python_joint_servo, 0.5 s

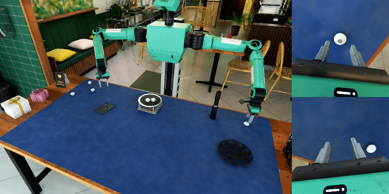R joints 81 81 -107 117 -104 67 3, 434 -442 100, 1 0 -100, 59 -81 0, 52. L joints 92 94 -124 85 -87 58 -90, 363 728 54, 0 0 -100, -98 -18 0, 52. Torso joints 670. Base. Camera 1598 478 915, -76 -34 -55, -40 91 0
right.servo_j([1.413, 1.407, -1.860, 2.035, -1.809, 1.177, 0.045])
right.gripper.move(0.052)
left.servo_j([1.602, 1.649, -2.163, 1.477, -1.512, 1.008, -1.577])
left.gripper.move(0.052)
torso.move(0.670)
base.move(0.000, 0.000, 0.000)

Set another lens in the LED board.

right.servo_j([1.337, 1.503, -1.841, 1.806, -1.718, 1.082, -0.008])
left.servo_j([1.601, 1.648, -2.163, 1.476, -1.512, 1.008, -1.576])
